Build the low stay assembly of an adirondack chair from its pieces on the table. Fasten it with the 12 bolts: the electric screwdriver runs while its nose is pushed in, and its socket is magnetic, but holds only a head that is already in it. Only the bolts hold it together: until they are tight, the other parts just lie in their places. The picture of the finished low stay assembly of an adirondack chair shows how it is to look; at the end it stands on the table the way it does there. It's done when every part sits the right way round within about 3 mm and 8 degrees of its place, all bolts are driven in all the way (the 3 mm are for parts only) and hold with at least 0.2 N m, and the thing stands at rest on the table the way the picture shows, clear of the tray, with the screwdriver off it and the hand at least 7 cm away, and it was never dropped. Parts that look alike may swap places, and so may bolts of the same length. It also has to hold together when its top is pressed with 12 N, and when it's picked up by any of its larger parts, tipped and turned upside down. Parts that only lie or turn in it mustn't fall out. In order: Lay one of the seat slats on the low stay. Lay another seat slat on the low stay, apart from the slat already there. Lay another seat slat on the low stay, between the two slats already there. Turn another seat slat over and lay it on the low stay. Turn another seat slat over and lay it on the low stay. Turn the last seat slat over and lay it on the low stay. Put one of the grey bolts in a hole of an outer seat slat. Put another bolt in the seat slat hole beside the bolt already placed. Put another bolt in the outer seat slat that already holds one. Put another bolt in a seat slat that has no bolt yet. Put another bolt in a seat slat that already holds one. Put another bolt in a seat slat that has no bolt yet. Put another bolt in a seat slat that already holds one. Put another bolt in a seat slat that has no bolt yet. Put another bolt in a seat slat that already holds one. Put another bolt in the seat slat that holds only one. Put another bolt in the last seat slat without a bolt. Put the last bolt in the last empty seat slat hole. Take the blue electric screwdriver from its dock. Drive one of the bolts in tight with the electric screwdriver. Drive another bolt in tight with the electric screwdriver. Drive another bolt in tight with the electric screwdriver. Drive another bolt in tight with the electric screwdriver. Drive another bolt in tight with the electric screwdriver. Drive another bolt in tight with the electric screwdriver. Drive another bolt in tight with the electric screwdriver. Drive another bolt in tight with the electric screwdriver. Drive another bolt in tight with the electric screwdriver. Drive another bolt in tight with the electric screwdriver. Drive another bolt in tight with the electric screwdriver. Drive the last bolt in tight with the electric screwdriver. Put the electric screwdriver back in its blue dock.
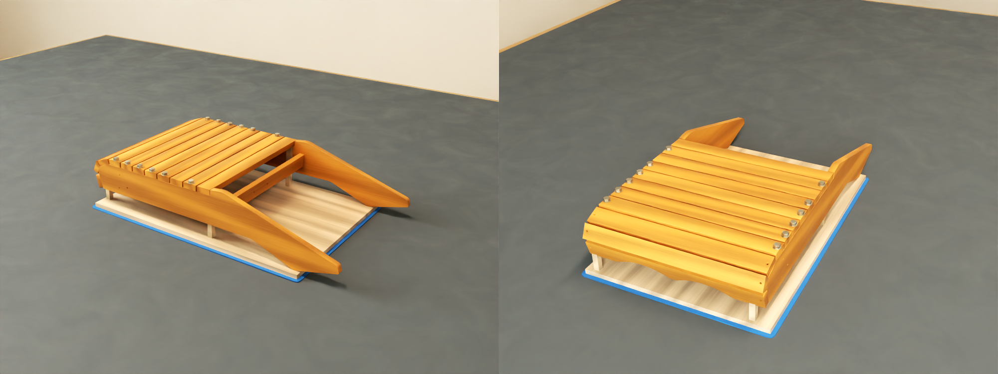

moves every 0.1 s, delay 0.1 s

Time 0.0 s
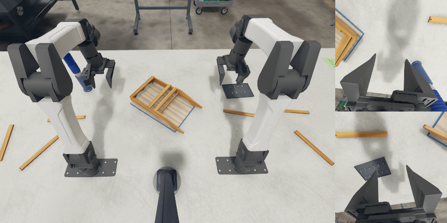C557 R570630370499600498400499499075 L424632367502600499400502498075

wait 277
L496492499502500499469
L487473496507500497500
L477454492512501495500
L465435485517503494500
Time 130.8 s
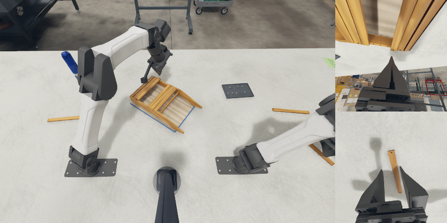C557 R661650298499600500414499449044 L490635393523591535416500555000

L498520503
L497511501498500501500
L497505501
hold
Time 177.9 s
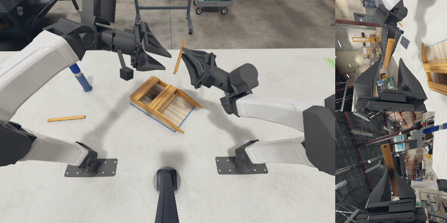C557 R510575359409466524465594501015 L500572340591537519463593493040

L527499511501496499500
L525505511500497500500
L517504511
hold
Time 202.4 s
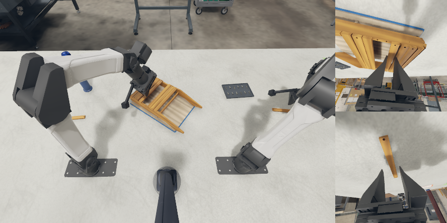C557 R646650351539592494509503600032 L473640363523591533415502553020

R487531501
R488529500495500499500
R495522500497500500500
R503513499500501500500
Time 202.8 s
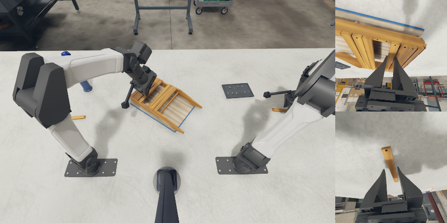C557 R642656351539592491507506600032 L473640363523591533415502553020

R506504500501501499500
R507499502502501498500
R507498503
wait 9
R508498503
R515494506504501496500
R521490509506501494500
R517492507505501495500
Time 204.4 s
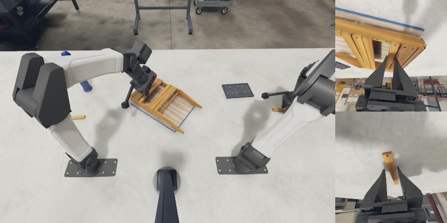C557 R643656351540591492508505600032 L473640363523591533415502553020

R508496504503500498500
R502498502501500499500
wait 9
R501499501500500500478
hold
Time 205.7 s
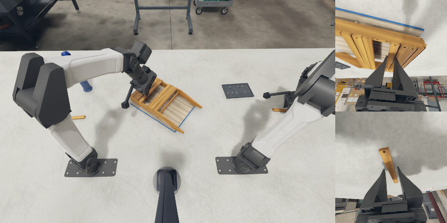C557 R645655351541591493509504600031 L473640363523591533415502553020

hold
hold
hold
R500499500500500500494
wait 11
R500498500 L500497501
R498484503501499500500 L502481500501501498500
R495463506503498500500 L505459499502502497524
R489448511505497502500 L520446509508506490500
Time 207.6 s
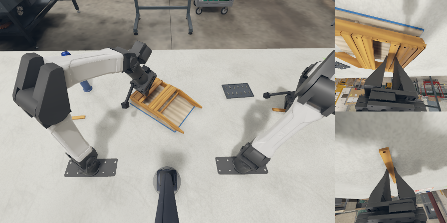C557 R644655351541591493509504600015 L473640363523592533415502553020

R481437518509497503500 L540440525519512480500
R467434528514495506500 L560448535528518470500
R448440535518493511500 L576461538535524463500
R433448536520491516500 L586464536539528460500
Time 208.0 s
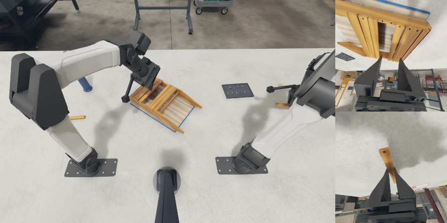C557 R643644355540591498506500600015 L478629367533586539418505557044

R424453534520490519500 L587462528541531460500
R423452530519490520500 L583448518543532461500
R425448526519491519500 L576431509546532461500
R427445523518491519500 L566422497548532463500
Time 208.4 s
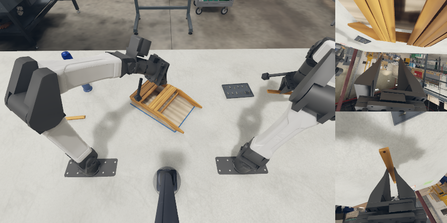C557 R623632365526595517497483598015 L499624375568554549437509577044

R426444519518491519500 L554418484549532465500
R424444514516490520500 L543417470550531467500
R421444508515490521500 L533416459551531469500
R420444502514490522500 L523416448553530470500
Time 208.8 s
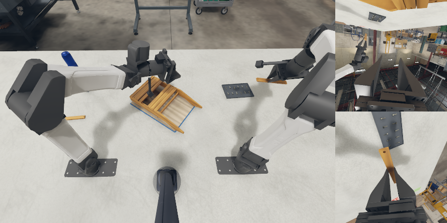C557 R608621370512594531492470595015 L512613374588520544456498590044

R421443497513490522500 L514418439554529472500
R422442491512489522500 L505424429554528473500
R423442486511489523500 L497433422554527475500
R425442481510488523500 L502443430547522479500
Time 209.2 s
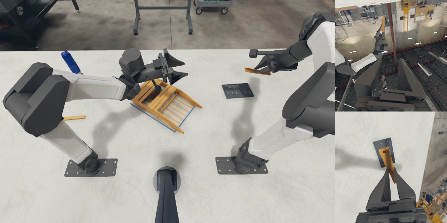C557 R585607371490590543487456589015 L518596361597482519476467591044

R426443474508488524500 L512455447537516484500
R429444469507488524500 L522468470523508491500
R431444466506488524500 L526485491509501497500
R433445461505487524500 L525496504500498501500
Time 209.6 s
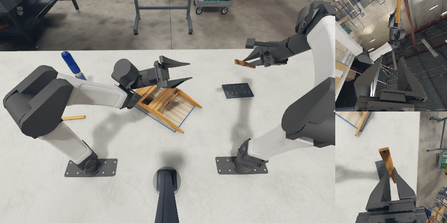C557 R567594365469583547486447584015 L521585346594467496483444581044

R435445457504486525500 L520501510
R437445451503486525500 L512504509496496502500
R440444446502485525500 L505503505498498501500
R443443441501485525500 L501501502
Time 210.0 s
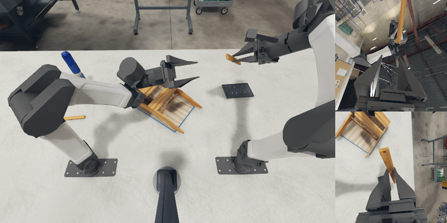C557 R551582355449573545486441580015 L525584346594467497483444581044

R446444438501484525500
R451453444498486522500
R455467454496489519500
R464482471495495513500
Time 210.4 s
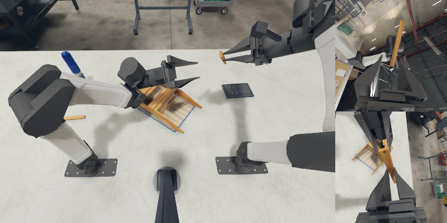C557 R539571342432562539486437576015 L525584346594467497483444581044

R473496489495500506500
R483505502496504502500
R491506509
R497505510499504499500
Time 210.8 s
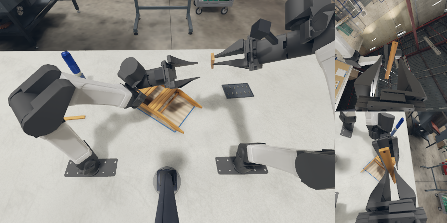C557 R529568334424557531486439578015 L525584346594467497483444581044

R500501507500502499500
R501499503
R501499502501500500500
hold
hold
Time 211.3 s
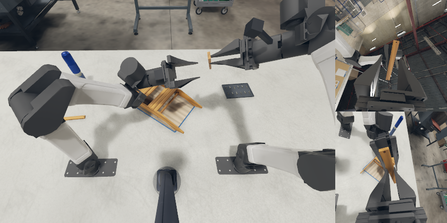C557 R528568335425558533487440579015 L525584346594467497483444581044

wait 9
L502497501500499500497
L507482501498499499500
L514469501497499499500
L522473504496498501500
L527481507496498502500
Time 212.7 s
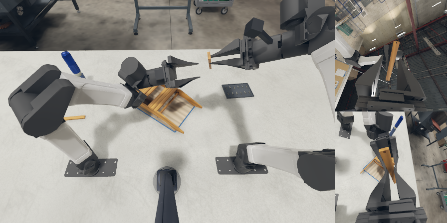C557 R528568335425558533488440579015 L527583346595468497484445582041

L522491506497498502500
L515500505498498502500
L507503503499499501500
L502502501
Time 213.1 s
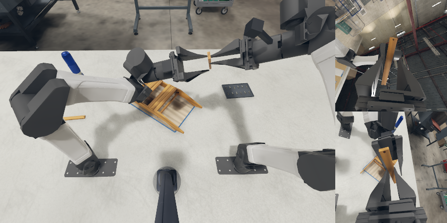C557 R529568335425558533488440579015 L532577346594467497484446583041

L500499500
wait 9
L500500499500500499500
L503504498500502500500
L505507497500505500500
L503504497500503500500
L500500499501502499500
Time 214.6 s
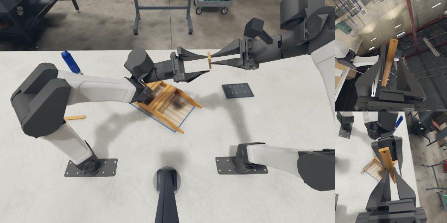C557 R528568335425558533487440579015 L532578346594467497484446583041

L499497499500500499500
hold
L499495499
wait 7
L499495499501500499469
hold
hold
hold
hold
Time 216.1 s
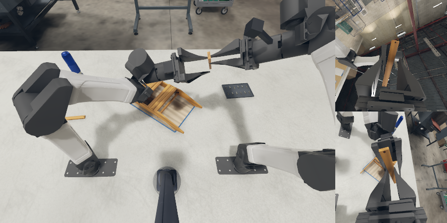C557 R529568335425558533488440579015 L532578346594467496485446583023

hold
hold
hold
L499496499501500499494
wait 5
R500499501501499500514
hold
hold
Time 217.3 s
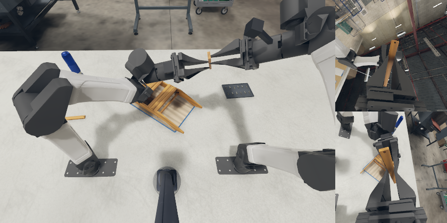C557 R529568335425558533487440579015 L532578346594467497484446583015

hold
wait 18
R507492496506498499500 L493506502499501500500
R517482487515495498504 L483523507497502502500
R531493489523491488500 L482536524489498506500
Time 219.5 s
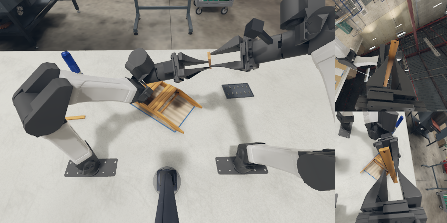C557 R529568335426558533487439578031 L532578346594467497484446583015

R542519497526487475497 L488546547477492513500
R543548505526482463500 L498554563465485520500
R541569514524479454500 L506562568456481526500
R542577519522478449500 L507565567452477529500
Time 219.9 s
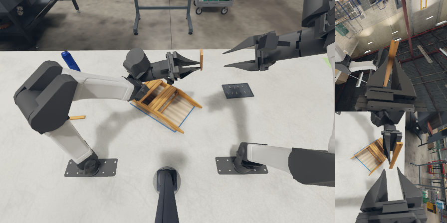C557 R539570336433561543471426561030 L528588356597476506484457589015

R545576520520477448500 L499571561451475531500
R548569520519475448500 L488579552451474533500
R551564520517474449500 L478585542452473535500
R554559519514473450500 L467585531453473536500
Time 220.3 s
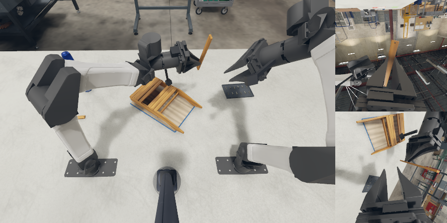C557 R550591339457580542429441539030 L530601374595508530471488595015

R556552518511472451500 L458579521455473537500
R557545518509471452500 L449572510457473538500
R558539518506470453500 L441564500459474539500
R552531515503473459500 L433558489461474540500
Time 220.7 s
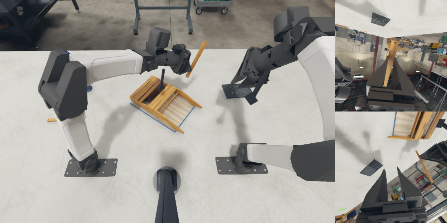C557 R563604343481589542405472516030 L522616380580546539452509587015

R543524512501478466500 L426553478461475541500
R532517509500484475500 L421544469462476543500
R521511507500489483500 L416533461463477544500
R513507504 L413520455464478545500
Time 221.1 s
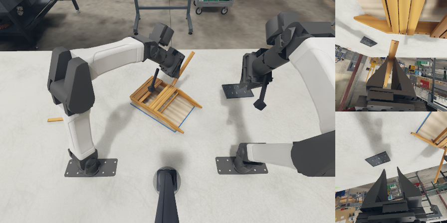C557 R572609345498591541400497500030 L506626377553578534433514573015

R508505503 L408508449466480545500
R504503502500497497500 L411500451469482543500
R500501501500499499500 L419496458474484540500
R499501501500499500500 L436510467478487533500
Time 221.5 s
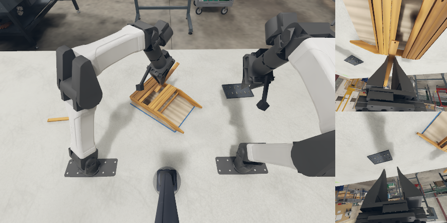C557 R574609345500591541400501497030 L486626367519597518420505559015

L455533476483491525500
L473546483487495517500
L489547490491498509500
L497538496495499504500
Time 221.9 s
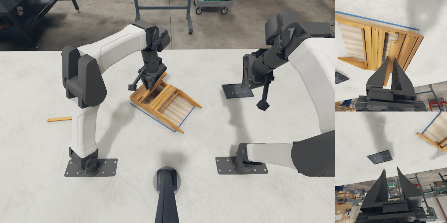C557 R573609345500591541400501497030 L476633360499600504416497555015

L503521503500499499500
L504508506
L503500506
L502497504
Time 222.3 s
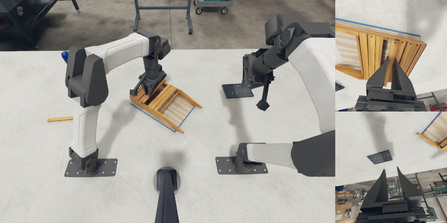C557 R573609345500591541400501497030 L477637360499600503416498555015

L501497503501499499500
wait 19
L500500502501499500500
L498507502500497503500
L496512502499497505500
L496513502499496505500
L496512502499497504500
L498507502499498502500
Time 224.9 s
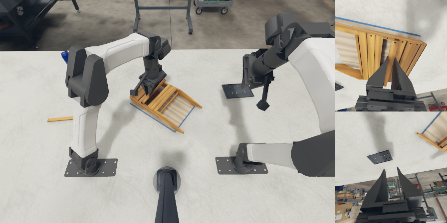C557 R573609345500591541400501497030 L476638361498600503416496554015

L499502501500500500500
hold
hold
L499501501
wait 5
L499504501499500501500
L499510501498500502500
L499514501497500502500
L499515501
L499513501
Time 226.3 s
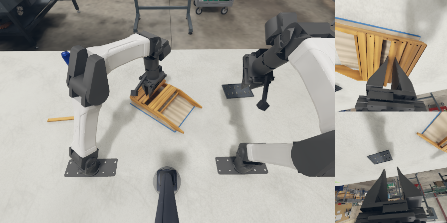C557 R573609345500591541400501497030 L476638361497600503416496554015

L499506502499500501500
L500500502500500500500
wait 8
L500501502
L499507502498502501500
L498510501497502502500
L499505502499501501500
L500501502500500500500
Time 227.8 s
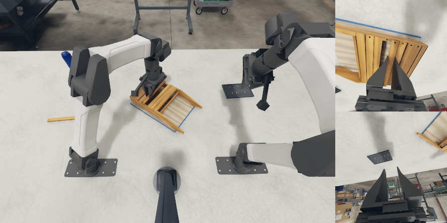C557 R573609345500591541400501497030 L476640360496600501416496554015

L500498502
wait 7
L501498502501500499514
L501498502501500499504
hold
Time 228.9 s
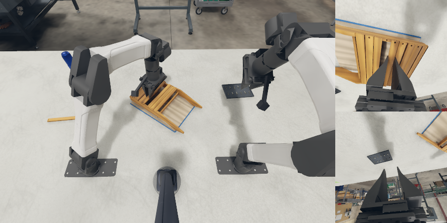C557 R573609345500591541400501497030 L476640360496600501416496554024

hold
hold
L500498502
hold
hold
hold
hold
hold
hold
hold
hold
hold
hold
hold
hold
R499500501
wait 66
L499496502501499500500
L495481503501497501500
L488465504502494502525
L476452508505485502500
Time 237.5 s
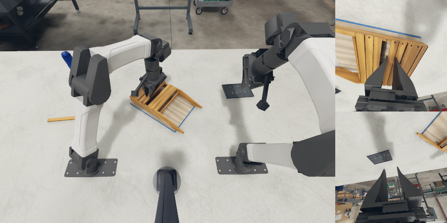C557 R573609345500591541400501497030 L476639360496600501416496554019

L462450513508474502500
L442467515509462503500
L427483516511452504500
L420494514512447505500
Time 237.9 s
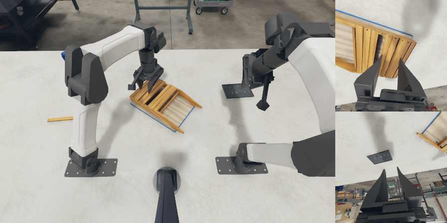C557 R573609345500591541400501497030 L470631364496600504409494541044

L419502509511445506500
L423504507512446506500
L428502505514448505500
L430499501515448505500
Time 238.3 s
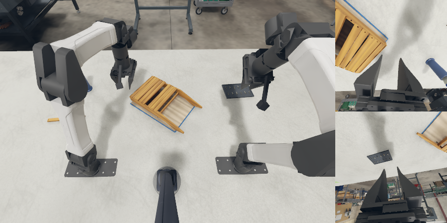C557 R573609345500591541400501497030 L444631366486599506401487489044

L431498496516449506500
L432498493516448507500
L434501489515448507500
L435503486514448508500
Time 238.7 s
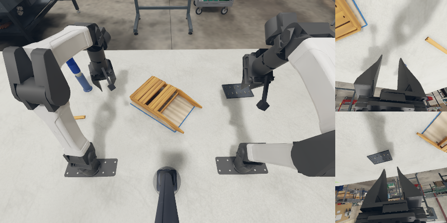C557 R573609345500591541400501497030 L425632363479597507418486445044

L434505484514448508500
L434507480514448509500
L435508475515449510500
L437509470515449511500
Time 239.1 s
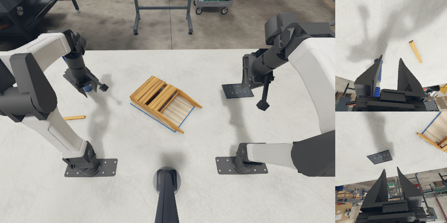C557 R573609345500591541400501497030 L407634357470595503452488413044

L440510467515450511500
L446512466514452512500
L453517468513456511500
L464527476511467510500
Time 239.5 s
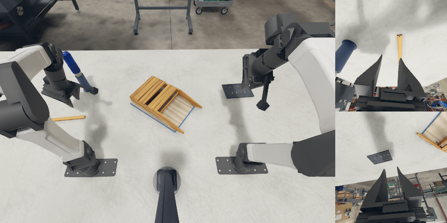C557 R573609345500591541400501497030 L393637347464593498490493401044

L475534485
L486534495506489505500
L494529502504497502500
L497519506503500501500
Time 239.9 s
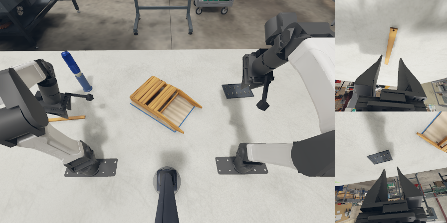C557 R573609345500591541400501497030 L386647339460591492516498401044

L497513505
L498507504
L500502502500501500500
hold
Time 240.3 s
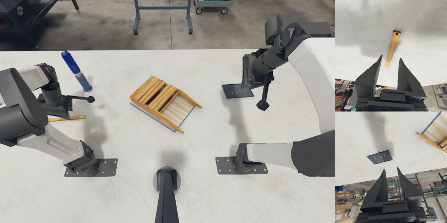C557 R573609345500591541400501497030 L385649341459591495515501401044

L500500500
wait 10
L499503500499500500488
L496514499498499502500
L494524498496499504500
L493528497
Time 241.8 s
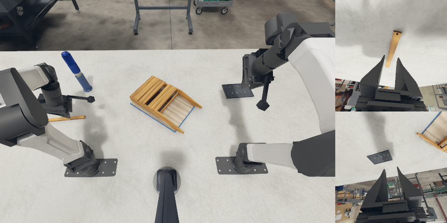C557 R573609345500591541400501497030 L385649341459591495515501401032

L494528494495499503500
L497520496497499501500
L498511500
L498503502501500501500
